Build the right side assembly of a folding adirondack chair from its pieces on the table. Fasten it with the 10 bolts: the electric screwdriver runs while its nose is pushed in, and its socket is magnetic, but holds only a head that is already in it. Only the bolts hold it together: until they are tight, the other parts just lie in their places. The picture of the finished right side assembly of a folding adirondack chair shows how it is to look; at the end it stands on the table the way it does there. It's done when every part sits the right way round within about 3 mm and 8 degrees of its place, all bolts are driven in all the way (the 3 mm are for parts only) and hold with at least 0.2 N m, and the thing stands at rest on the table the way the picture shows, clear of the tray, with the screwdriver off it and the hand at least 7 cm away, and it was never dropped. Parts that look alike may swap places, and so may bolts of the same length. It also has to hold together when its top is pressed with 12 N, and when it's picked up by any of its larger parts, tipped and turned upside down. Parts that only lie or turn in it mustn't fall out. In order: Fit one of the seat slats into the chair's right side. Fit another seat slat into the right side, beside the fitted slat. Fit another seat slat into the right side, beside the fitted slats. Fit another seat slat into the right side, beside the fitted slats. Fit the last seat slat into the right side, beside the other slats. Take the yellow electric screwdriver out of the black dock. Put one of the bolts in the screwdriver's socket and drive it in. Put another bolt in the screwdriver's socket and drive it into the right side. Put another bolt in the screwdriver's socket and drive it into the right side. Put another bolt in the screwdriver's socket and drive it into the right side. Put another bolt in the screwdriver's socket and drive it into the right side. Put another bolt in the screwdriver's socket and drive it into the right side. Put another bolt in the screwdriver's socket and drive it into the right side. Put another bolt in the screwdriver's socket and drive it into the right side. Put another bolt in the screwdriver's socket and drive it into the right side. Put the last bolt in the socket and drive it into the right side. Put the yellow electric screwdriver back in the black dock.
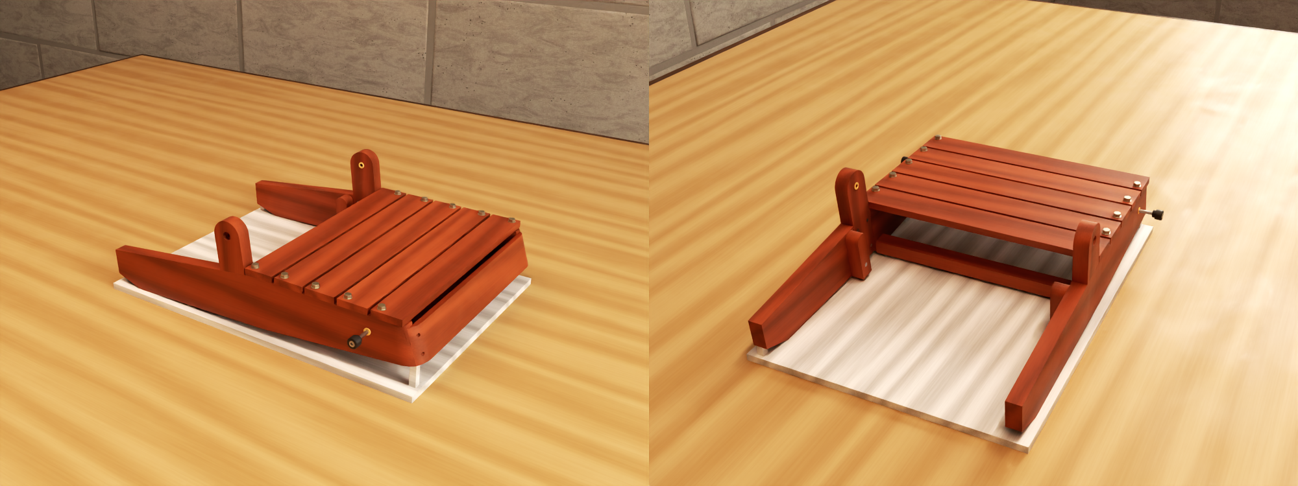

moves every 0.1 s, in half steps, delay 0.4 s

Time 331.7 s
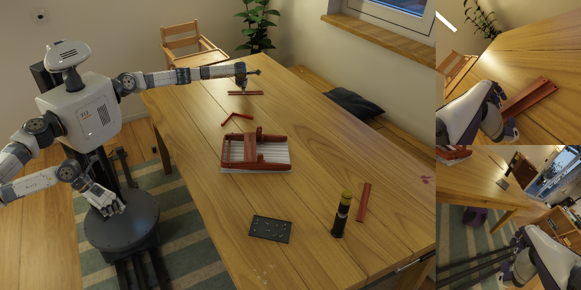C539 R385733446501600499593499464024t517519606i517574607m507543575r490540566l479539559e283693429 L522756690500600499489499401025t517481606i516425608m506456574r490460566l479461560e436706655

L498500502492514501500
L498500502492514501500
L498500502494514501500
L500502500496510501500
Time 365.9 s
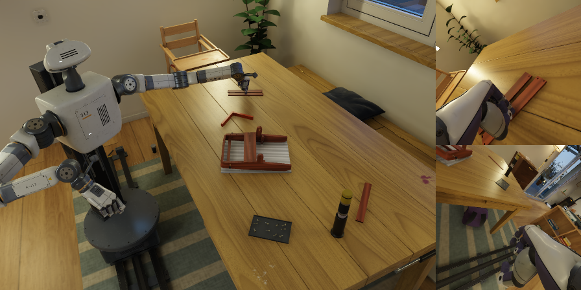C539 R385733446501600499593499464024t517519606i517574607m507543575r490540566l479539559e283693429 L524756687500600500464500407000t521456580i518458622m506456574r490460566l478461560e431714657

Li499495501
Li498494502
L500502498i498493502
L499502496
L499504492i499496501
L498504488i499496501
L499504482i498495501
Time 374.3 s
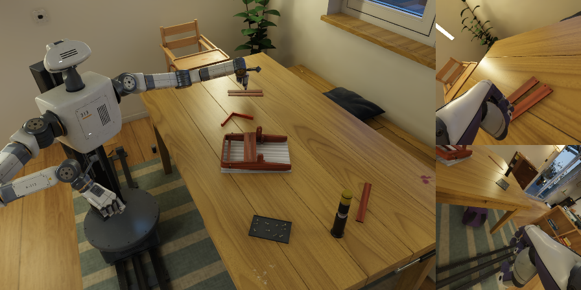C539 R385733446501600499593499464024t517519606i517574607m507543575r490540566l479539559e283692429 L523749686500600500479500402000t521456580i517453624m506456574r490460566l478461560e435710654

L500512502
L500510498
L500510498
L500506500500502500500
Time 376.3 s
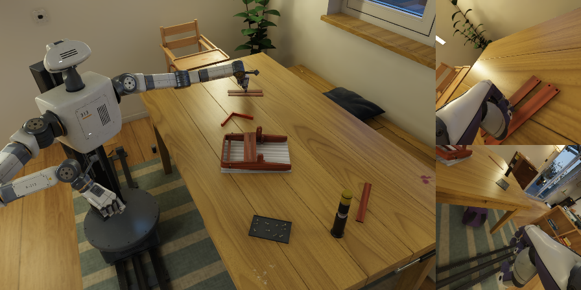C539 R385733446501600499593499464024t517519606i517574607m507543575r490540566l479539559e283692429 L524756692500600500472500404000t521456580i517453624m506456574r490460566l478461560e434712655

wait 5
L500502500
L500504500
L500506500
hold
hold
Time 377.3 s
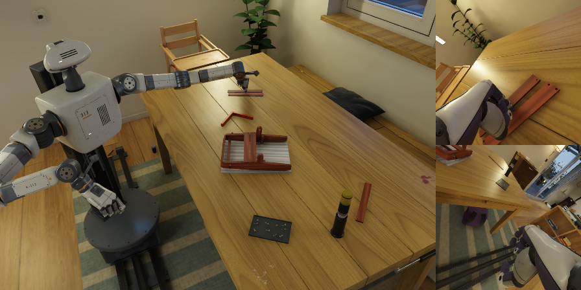C539 R385733446501600499593499464024t517519606i517574607m507543575r490540566l479539559e283692429 L524757692500600500472500404000t521456580i517453624m506456574r490460566l478461560e434712655

hold
hold
hold
hold
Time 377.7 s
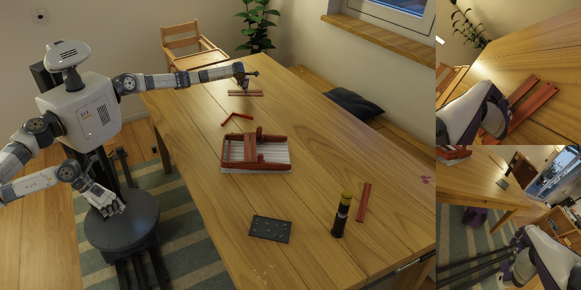C539 R385733446501600499593499464024t517519606i517574607m507543575r490540566l479539559e283692429 L524757692500600500472500404000t521456580i517453624m506456574r490460566l478461560e434712655

Li500498501
hold
L500500498
L501500494
L500500490
L500500486
L497500484i500501500
L497500484
L497500484i500502499
L497500484
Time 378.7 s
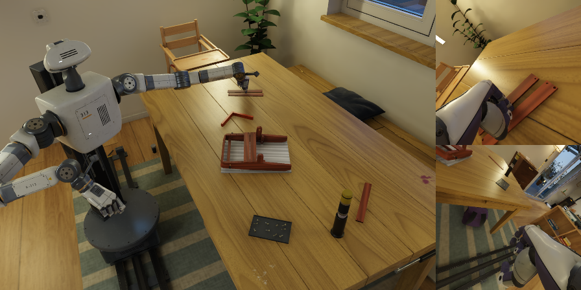C539 R385733446501600499593499464024t517519606i517574607m507543575r490540566l479539559e283692429 L524757690500600500472500404000t521456580i517451625m506456574r490460566l478461560e434712655

L497500482
L497500482
L497500482
L497502482
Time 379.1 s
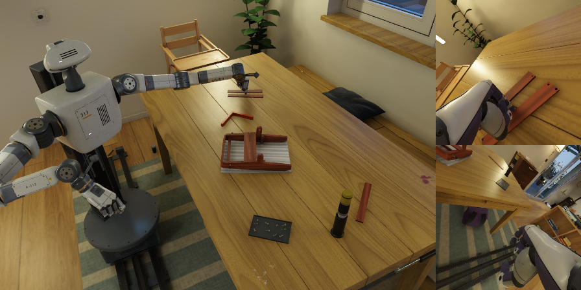C539 R385733446501600499593499464024t517519606i517574607m507543575r490540566l479539559e283692429 L523757687500600500472500404000t521456580i518453624m506456574r490460566l478461560e433713655

L497502484
L500500486
L500500490
L499500492
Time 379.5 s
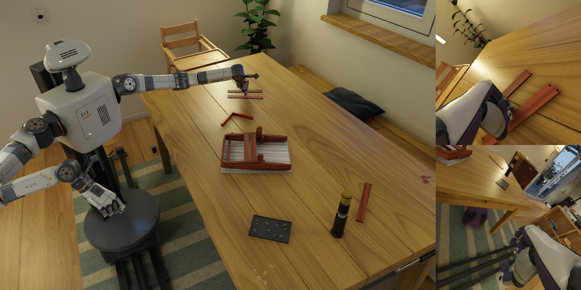C539 R385733446501600499593499464024t517519606i517574607m507543575r490540566l479539559e283692429 L523757684500600500472500404000t521456580i518454624m506456574r490460566l478461560e432714656

hold
hold
L500500500
hold
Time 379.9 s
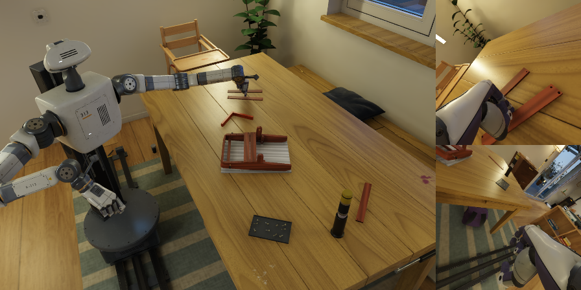C539 R385733446501600499593499464024t517519606i517574607m507543575r490540566l479539559e283692429 L522757681500600500472500404000t521456580i518454624m506456574r490460566l478461560e432715656

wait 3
L500498502
L500494502
L501488504
L500482502500498500500
L500472498500496500500i500498501
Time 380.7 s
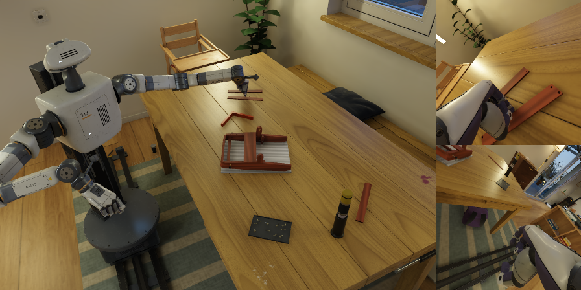C539 R385733446501600499593499464024t517519606i517574607m507543575r490540566l479539559e283692429 L522757681500600500472500404000t521456580i518454624m506456574r490460566l478461560e431715656

L500464490500492500500
L500454486500490500500e512480498
L499448482500486500500
L497446482500486500500
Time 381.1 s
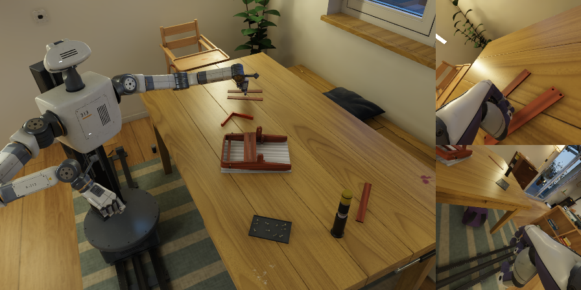C539 R385733446501600499593499464024t517519606i517574607m507543575r490540566l479539559e283692429 L522755681500600500473500404000t521456580i518455624m506456574r490460566l478461560e432714656

L497452480500486500500
L498462486500490500500
L500476490500494500500
hold
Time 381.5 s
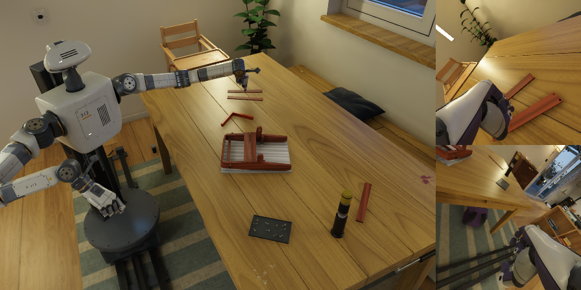C539 R385733446501600499593499464024t517519606i517574607m507543575r490540566l479539559e283693429 L522745678500600500480500402000t521456580i518453624m506456574r490460566l478461560e434711655

L500498498
hold
hold
hold
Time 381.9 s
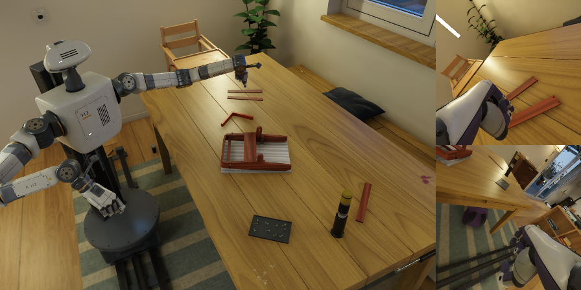C539 R385733446501600499593499464024t517519606i517574607m507543575r490540566l479539559e283693429 L522738676500600500486500401000t521456580i518453624m506456574r490460566l478461560e436709653

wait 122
L502500498
L505498491500502500500
L510494478500506500500
L520488460500510500500
L531482442500516500500
L542478426500520500500
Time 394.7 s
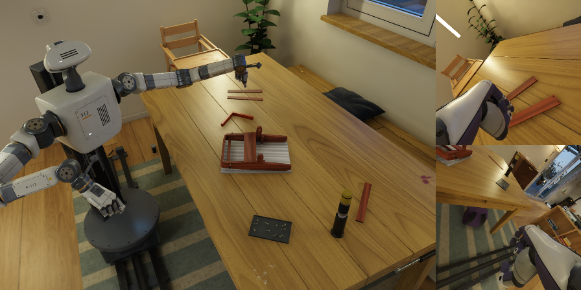C539 R385733446501600499593499464024t517519606i517574607m507543575r490540566l479539559e283693429 L522738675500600500486500401000t521456580i518453624m506456574r490460566l478461560e437709653

L548476413500524500500
L551474408500526500500
L551472406500528500500
L547472409500526500500
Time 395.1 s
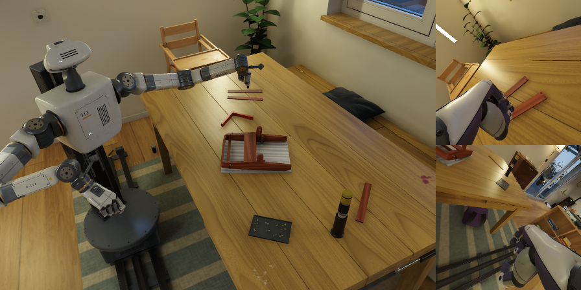C539 R385733446501600499593499464024t517519606i517574607m507543575r490540566l479539559e283693429 L526736667500600500478500402000t521456580i518453624m506456574r490460566l478461560e439709649

L546472411500524500500
L540474424500522500500
L532480440500518500500
L522486460500512498500
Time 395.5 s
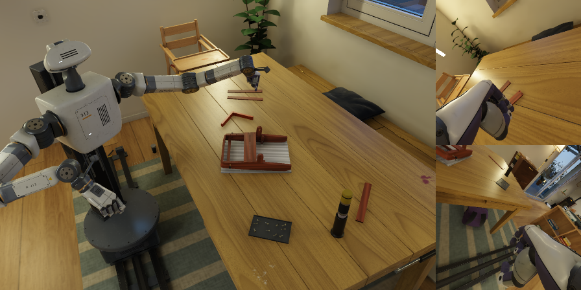C539 R385733446501600499593499464024t517519606i517574607m507543575r490540566l479539559e283693429 L536730649500600500461500408000t521456580i518453624m506456574r490460566l478461560e447708638

L514492477500508498500
L507496491
hold
hold
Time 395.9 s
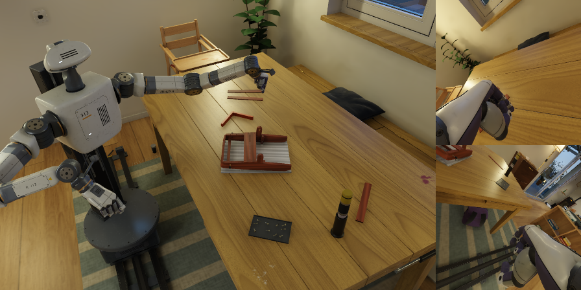C539 R385733446501600499593499464024t517519606i517574607m507543575r490540566l479539559e283693429 L544726634499600500448500414000t521456580i518453624m506456574r490460566l478461560e452704626

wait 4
B504498508
B512493523
B520488541
B527483556
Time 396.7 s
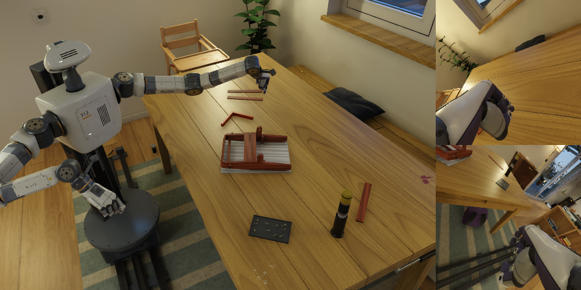C539 R385733446501600499593499464024t517519606i517574607m507543575r490540566l479539559e283693429 L545725632500600500446500416000t521456580i518453624m506456574r490460566l478461560e453703624

B531479565
B533476569
B530476566
B525477559
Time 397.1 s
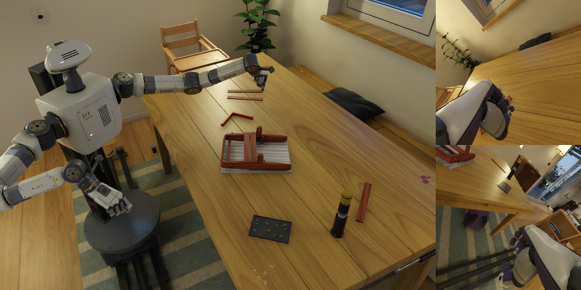C539 R394733445501600499595499470024t517519606i517574607m507543575r490540566l479539559e293693422 L542725641500600500451500413000t521456580i518453624m506456574r490460566l478461560e452703627

B518482545
B512488530
hold
hold
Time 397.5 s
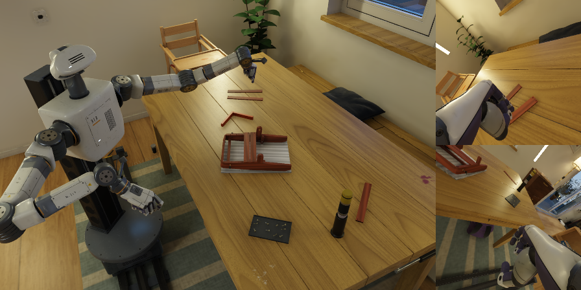C539 R422733445501600500599499489024t517519606i517574607m507543575r490540566l479539559e327693403 L530725666500600500469500405000t521456580i518453624m506456574r490460566l478461560e443703635

hold
hold
hold
hold
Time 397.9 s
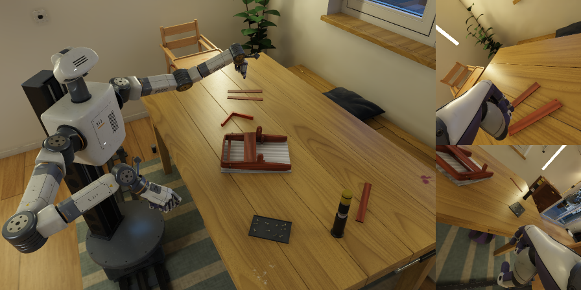C539 R435733447500600500600500498024t517519606i517574607m507543575r490540566l479539559e344693396 L521725677500600500478500402000t521456580i518453624m506456574r490460566l478461560e437703638

hold
hold
hold
hold
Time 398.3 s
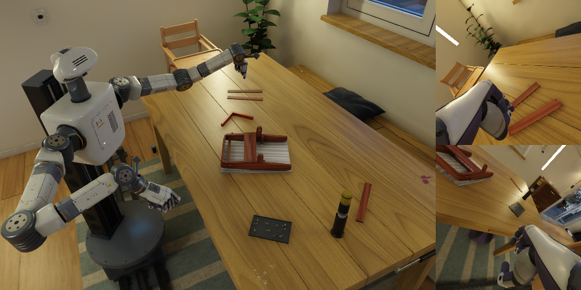C539 R434733447501600500600499498024t517519606i517574607m507543575r490540566l479539559e344693397 L521725677500600500478500402000t521456580i518453624m506456574r490460566l478461560e438703638

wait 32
Lt500500502i499497501
Lt499502518i498482504
Lt497519538i497462504
Lt495542540i498456500
Lt496552524i500459495
Lt497537507l501500500
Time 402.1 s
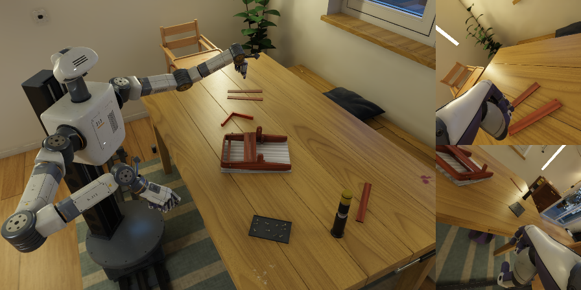C539 R434733447501600500600499498024t517519606i517574607m507543575r490540566l479539559e344693396 L521725677500600500478500402000t521456581i517452625m506456574r490460566l478461560e438703638

Lt499519499
Lt499508499
Li500496499
hold
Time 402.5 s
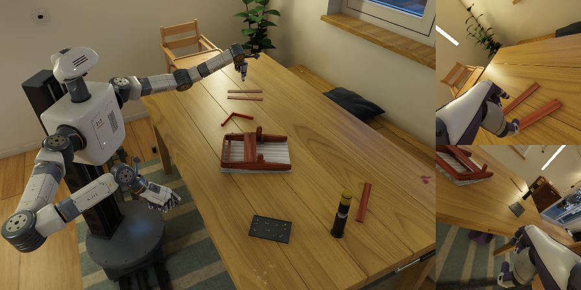C539 R434733447501600500600499498024t517519606i517574607m507543575r490540566l479539559e344693396 L521725677500600500478500402044t516492625i515409628m506456574r490460566l478461560e438703638

L500502500t500494501i499504501
L500518498t500484501i499511502
L501538496500498500500t500483498i500514501
L501552496500496500500t500486493i500512496
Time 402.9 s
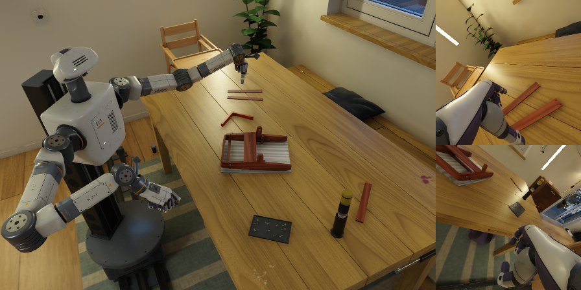C539 R434733447501600500600499498024t517519606i517574607m507543575r490540566l479539559e344693396 L521725677500600500478500402070t515512623i515397625m506456574r490460566l479461560e438703638

L503556495500496500500t501487485i501509491
L501538496t501490486i501512483
L500516498t501492490i501510486
Lt500495495i500507493
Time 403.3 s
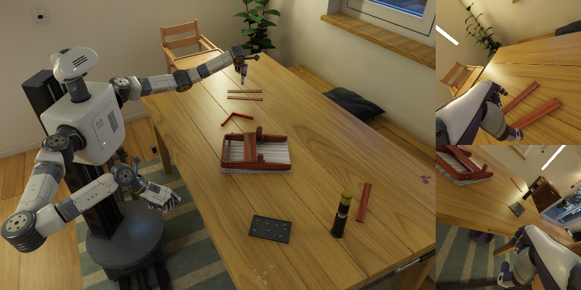C539 R434733447501600500600499498024t517519606i517574607m507543575r490540566l479539559e344693396 L521728676500600500479500402052t515498624i515406626m506456574r490460566l479461560e437705638

L500500500t500494497i499499503l500500499
Lt500492498i500502501m500500497r500500497l500500497
Lt501491498i501506499
Li501507497m500500497r500500497l501500497
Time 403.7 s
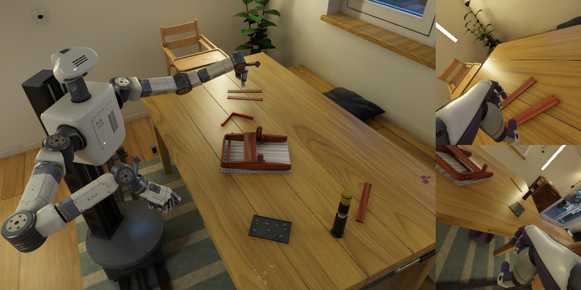C539 R434733447501600500600499498024t517519606i517574607m507543575r490540566l479539559e344693396 L522736676500600500480500402030t516484608i516422610m506456574r490460566l479461560e436708637

Lm500500497r500500497l501499498
Lt500508502i500497499m500500503r500500502l500500502
Lr500499504l500500502
Li500497499
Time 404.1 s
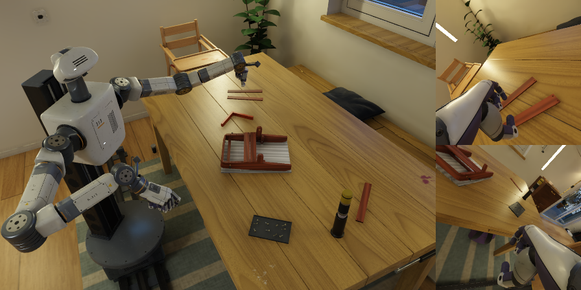C539 R434733447501600500600499498024t517519606i517574607m507543575r490540566l479539559e344693396 L522736676500600500480500402020t516475605i516426610m506456572r490460564l479461557e437708637

Lr500500502l500500502
hold
hold
hold
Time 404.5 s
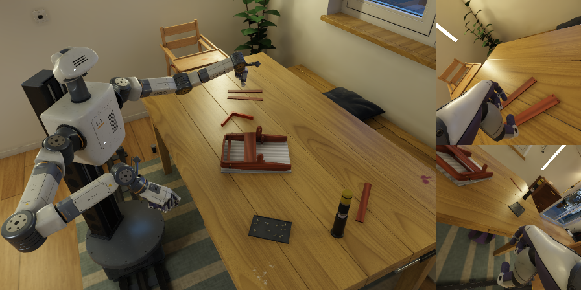C539 R434733447501600500600499498024t517519606i517574607m507543575r490540566l479539559e344693396 L522736676500600500480500402022t517478606i516426608m506456573r490460564l479461558e437708637

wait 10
L500502500
L498510500
L496522501
L496544501500502500500
L496564501
L496576501500504500500
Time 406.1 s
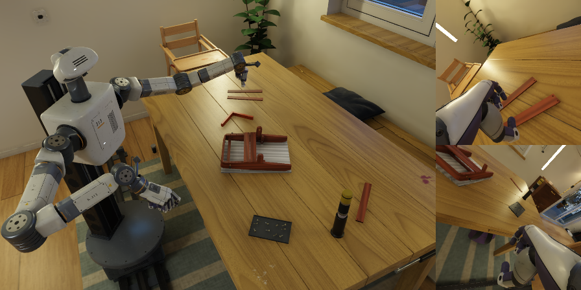C539 R434733447501600500600499498024t517519606i517574607m507543575r490540566l479539559e344693396 L522736676500600500480500402025t517481607i517426608m506456574r490460566l479461560e437708637

L496576501
L496562501
L498548500
L498534500
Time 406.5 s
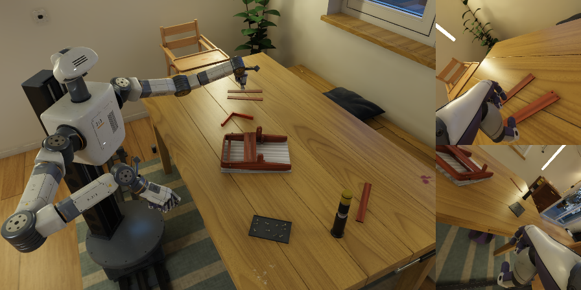C539 R434733447501600500600499498024t517519606i517574607m507543575r490540566l479539559e344693396 L521744676500600500479500402025t517481607i517426608m506456574r490460566l479461560e435712638

L498526500
L500518500
L500512500
L500510500
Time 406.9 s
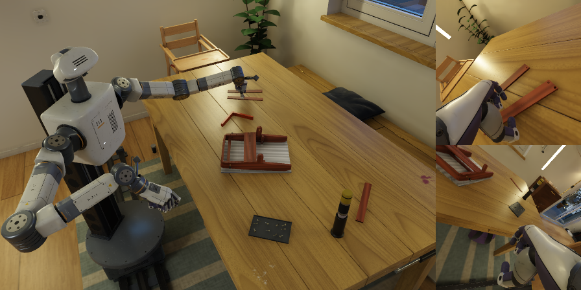C539 R434733447501600500600499498024t517519606i517574607m507543575r490540566l479539559e344693396 L520757676500600500478500402025t517481607i517426608m506456574r490460566l479461560e432718637

L500510500
L500508500
hold
hold
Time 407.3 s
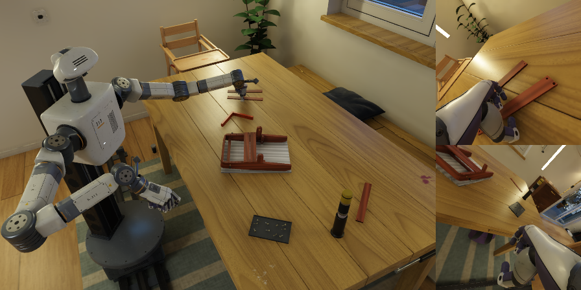C539 R434733447501600500600499498024t517519606i517574607m507543575r490540566l479539559e344693396 L520761676500600500478500402025t517481607i517426608m506456574r490460566l479461560e432719637

hold
hold
L500506500t499500500i499499501
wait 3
L500508500
L500510500
hold
hold
Li499499502
